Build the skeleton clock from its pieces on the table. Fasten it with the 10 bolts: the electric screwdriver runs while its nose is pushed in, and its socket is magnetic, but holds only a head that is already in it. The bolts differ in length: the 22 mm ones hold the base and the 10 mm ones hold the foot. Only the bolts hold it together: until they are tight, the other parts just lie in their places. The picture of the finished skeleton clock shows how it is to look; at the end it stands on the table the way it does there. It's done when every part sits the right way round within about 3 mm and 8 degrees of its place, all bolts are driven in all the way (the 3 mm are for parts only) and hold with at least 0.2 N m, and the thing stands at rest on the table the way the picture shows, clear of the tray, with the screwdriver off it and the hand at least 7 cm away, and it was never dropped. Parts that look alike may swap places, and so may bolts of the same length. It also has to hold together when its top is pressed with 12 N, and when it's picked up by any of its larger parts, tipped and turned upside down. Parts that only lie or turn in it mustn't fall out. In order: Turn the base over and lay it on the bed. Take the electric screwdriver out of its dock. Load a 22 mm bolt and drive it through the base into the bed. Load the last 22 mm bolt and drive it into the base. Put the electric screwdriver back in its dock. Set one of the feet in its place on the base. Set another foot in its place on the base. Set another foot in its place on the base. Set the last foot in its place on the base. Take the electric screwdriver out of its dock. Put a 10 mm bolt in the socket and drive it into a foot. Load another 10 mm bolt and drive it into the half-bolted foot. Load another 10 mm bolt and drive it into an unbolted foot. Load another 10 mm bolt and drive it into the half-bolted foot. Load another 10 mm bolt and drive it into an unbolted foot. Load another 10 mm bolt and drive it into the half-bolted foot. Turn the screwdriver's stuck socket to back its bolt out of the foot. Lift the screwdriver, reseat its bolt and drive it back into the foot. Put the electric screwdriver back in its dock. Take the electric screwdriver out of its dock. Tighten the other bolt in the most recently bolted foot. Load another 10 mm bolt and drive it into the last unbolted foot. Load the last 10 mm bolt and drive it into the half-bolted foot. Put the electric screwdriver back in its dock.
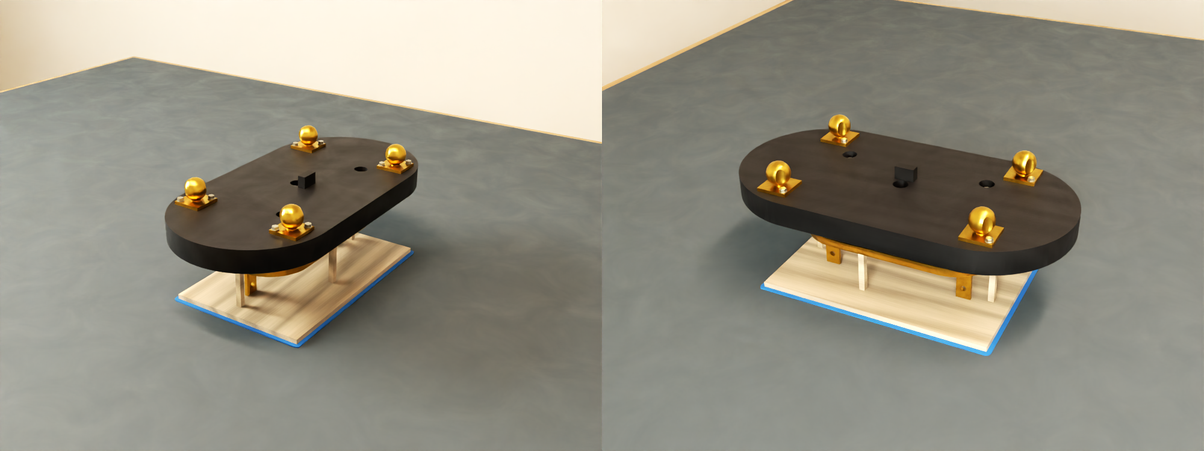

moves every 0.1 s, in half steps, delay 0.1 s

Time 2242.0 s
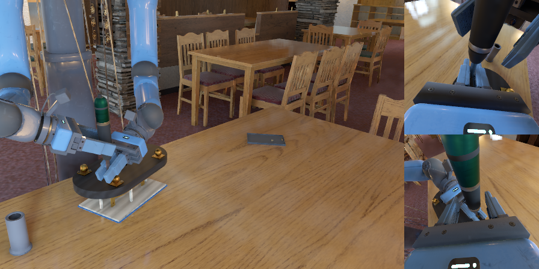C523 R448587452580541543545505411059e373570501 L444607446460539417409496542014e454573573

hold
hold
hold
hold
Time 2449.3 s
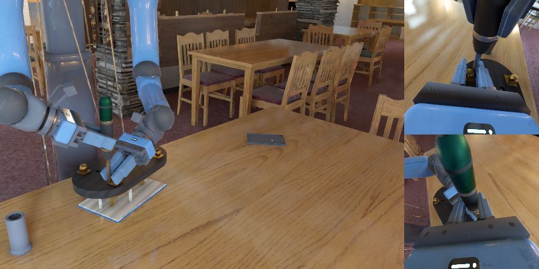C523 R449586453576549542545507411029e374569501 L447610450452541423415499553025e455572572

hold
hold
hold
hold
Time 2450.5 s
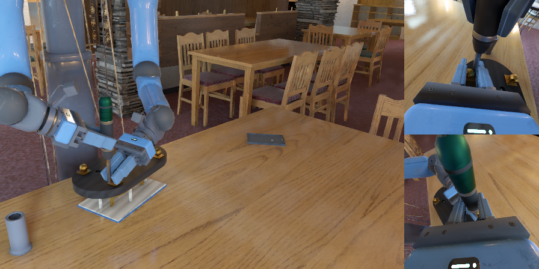C523 R449586453576549542545507411029e374569501 L447610450452541423415499553025e455572572

hold
hold
hold
hold
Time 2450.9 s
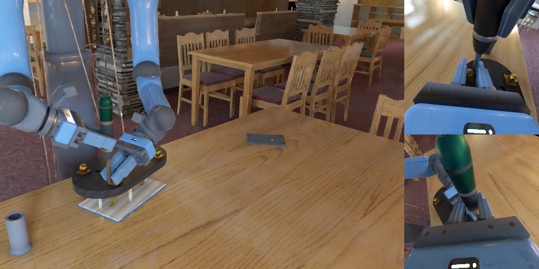C523 R449586453576549542545507411030e374569501 L447610450451541423415499553025e455572572

hold
hold
hold
hold
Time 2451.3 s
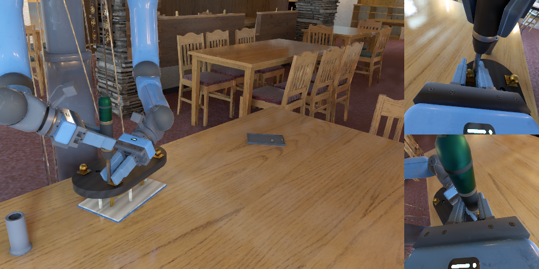C523 R449586453576549542545507411029e374569501 L447610450451541423415499553025e455572572

hold
hold
hold
R500500502499498504500
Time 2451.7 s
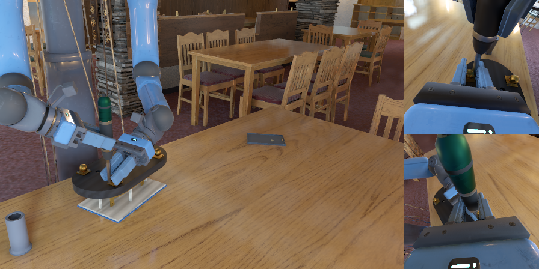C523 R449586453577549542545506411030e374570501 L447610450452541422415499552025e455572572

R501498504
R501496504
R499494504497500505500
hold
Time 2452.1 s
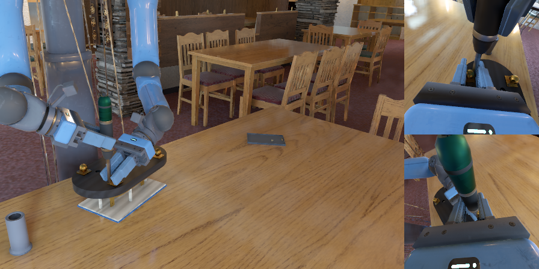C523 R449585453576549542545507411030e374569501 L446610450452541423415499553025e455572572

R499494504497500505500
hold
hold
hold
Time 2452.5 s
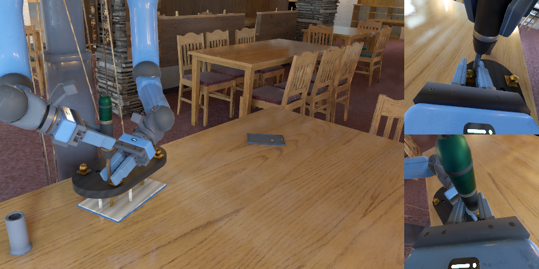C523 R449585453576550541544507410029e374570502 L446610450451541423415499553025e455572571

R501496504
hold
hold
hold
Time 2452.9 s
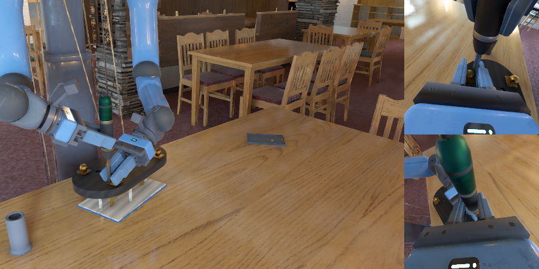C523 R449585453575551542545507411029e374569501 L446610450451541423415499553025e455572571

R501494504498498502500
R500488502
R498482502
R498478502502500500500
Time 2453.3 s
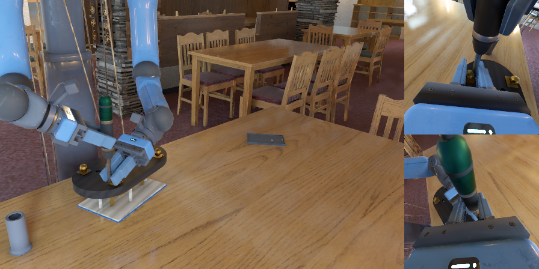C523 R449585453575551542545506411029e374569501 L446610450452541422415499552025e455572572

R497478505498500498500
R495480507495498497500
R497482507496498499500
R500484502499500504500
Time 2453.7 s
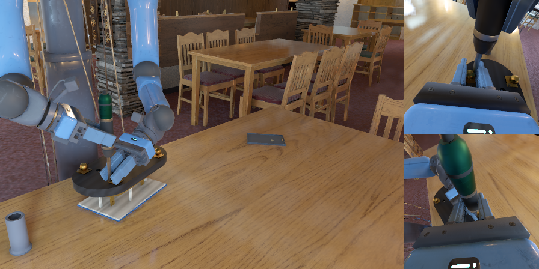C523 R449584453575551541545505411029e374570501 L446609450451541423415499553024e455572572

R502484498501500504500
R501484496505500503500
R497484494504500499500
R493482497501500496500
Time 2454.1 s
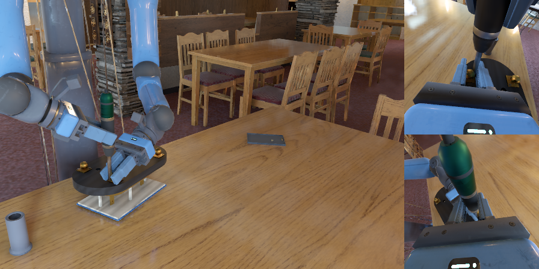C523 R450583453574552542545508411029e375569500 L447609450451540423415498553025e455572572

R492482501499500494500
R493482505495500497500
R497482505496500501500
R502484502496498503500
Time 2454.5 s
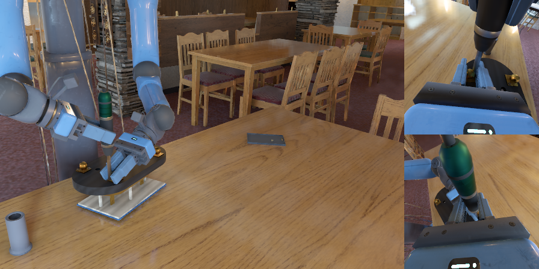C523 R449582453575551541545506411029e374569501 L446609450451540423415499553024e455572572

R502484500501498504500
R499486496504500501500
R495486495506502499500
R491482497503500495500
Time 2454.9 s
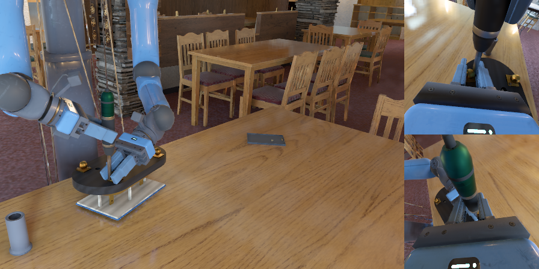C523 R450582453574553542545507411029e375569500 L447609450451540423415499553025e455572572

R490482503499498494500
R493482505497500496500
R497486505496500501500
R501486504499498504500
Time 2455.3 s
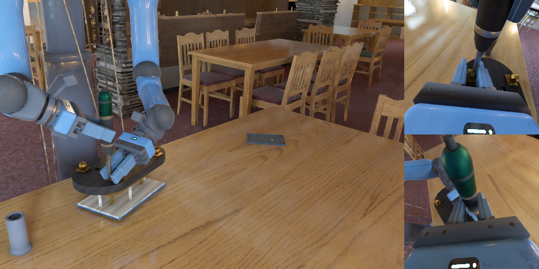C523 R449581453576551541545505411029e374569501 L447609450451540423415499553024e455572572

R502488500503500504500
R500486498507500503500
R495484497506500499500
R492482499503500495500
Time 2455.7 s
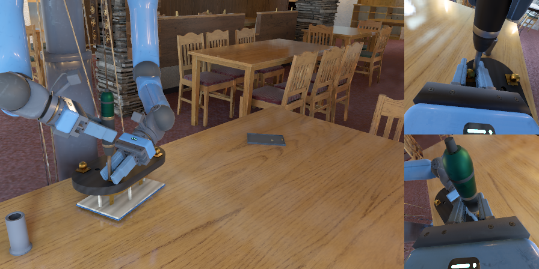C523 R450581453574553541545507411029e375569500 L447609450451540423415499553025e455572572

R490484503499502494500
R491484507497500494500
R495486507498498498500
R501486504499498504500
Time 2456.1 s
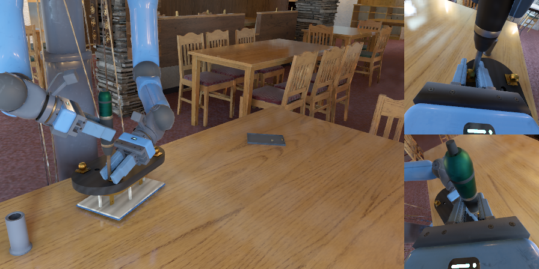C523 R449580453576551541545505411029e374569501 L446609450451540423415499553024e455572572

R502486500503500506500
R499486496507500505500
R493488497506498499500
R490484502505498495500
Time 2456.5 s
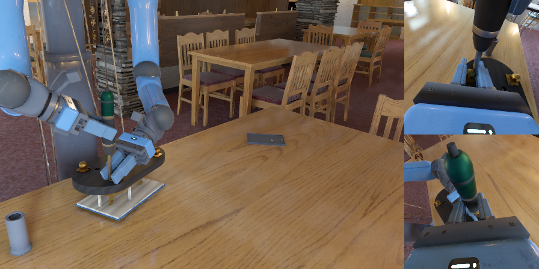C523 R450580453574553541545507411029e375569500 L447609450452540422415499552025e455572572

R491484505501500494500
R493484509497500496500
R495484507498500500500
R501486504501498506500
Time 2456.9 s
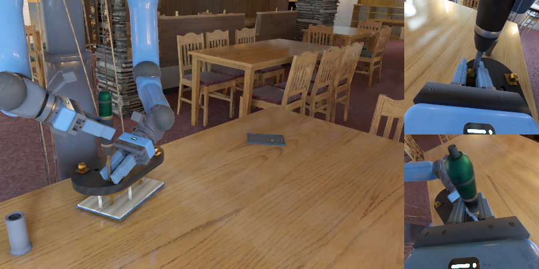C523 R449579453576551540545504411030e374569501 L447609450451540422415499553024e455572572

R502486502503498506500
R500486498507498503500
R493486497508500499500
R490484500505500495500
